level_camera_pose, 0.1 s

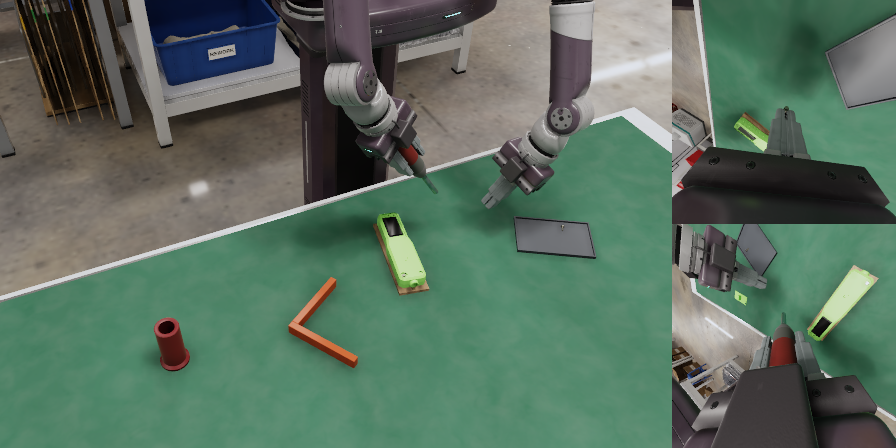R 134 713 902, 48 84 26, -50 51 -70, 32. L 305 841 940, -43 90 4, 60 32 -74, 2. Base. Camera 1682, 1 69 72, 100 -1 0
R534678475548584526450551430032 L576710485457590504560532426002 B500500500

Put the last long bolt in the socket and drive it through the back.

R534678475548584526450551430022 L573710485454589501574539445000
